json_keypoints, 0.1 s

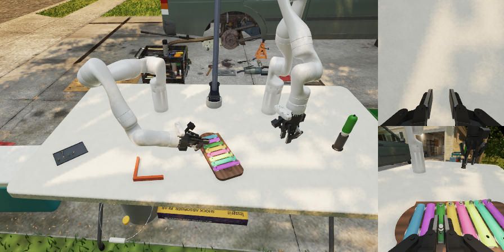R 414 -50 61, -38 85 -37, 91 40 0, 8. L 420 320 111, 0 0 -100, -91 -41 0, 30. Camera 1209 -29 790, -78 -9 -62, -9 100 -3
{"right": {"points": [459.0, -152.1, 104.4, 401.1, -55.5, 60.6, 426.5, -44.3, 60.6]}, "left": {"points": [420.1, 320.1, 230.6, 397.4, 309.4, 110.6, 443.0, 329.6, 110.5]}}

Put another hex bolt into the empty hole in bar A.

{"right": {"points": [458.9, -152.0, 103.3, 402.2, -54.9, 59.5, 425.3, -44.8, 59.5]}, "left": {"points": [420.1, 320.2, 230.6, 397.4, 309.5, 110.6, 443.0, 329.7, 110.6]}}
